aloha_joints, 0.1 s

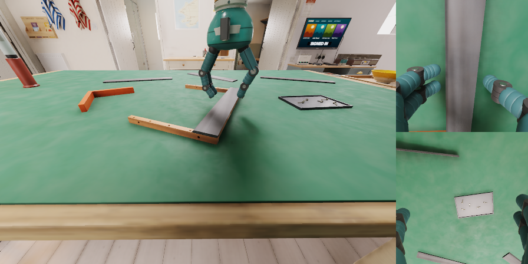R joints 107 101 -49 106 112 -111 -52, 432 -382 263, 0 0 -100, 0 100 0, 126, tips 0 -75 146, 12 74 147, -12 74 147. L joints 117 29 -77 81 -88 84 -36, 505 -73 47, -2 -6 -100, -40 -91 7, 52, tips 0 35 145, 12 -34 146, -12 -34 146. Torso joints 357. Base. Camera 181 -1 138, 84 -1 -54, -1 -100 0
[2.038, 0.505, -1.352, 1.417, -1.530, 1.465, -0.636, 0.41, 0.000, 0.035, 0.145, 0.012, -0.034, 0.146, -0.012, -0.034, 0.146, 1.860, 1.761, -0.847, 1.849, 1.947, -1.929, -0.909, 1.00, 0.000, -0.075, 0.146, 0.012, 0.074, 0.147, -0.012, 0.074, 0.147, 0.357, 0.000, 0.000, 0.000]

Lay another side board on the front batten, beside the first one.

[2.090, 0.525, -1.341, 1.420, -1.480, 1.496, -0.639, 0.41, 0.000, 0.035, 0.145, 0.012, -0.034, 0.146, -0.012, -0.034, 0.146, 1.817, 1.752, -0.791, 1.845, 1.942, -1.943, -0.905, 1.00, 0.000, -0.075, 0.146, 0.012, 0.074, 0.147, -0.012, 0.074, 0.147, 0.356, 0.000, 0.000, 0.000]
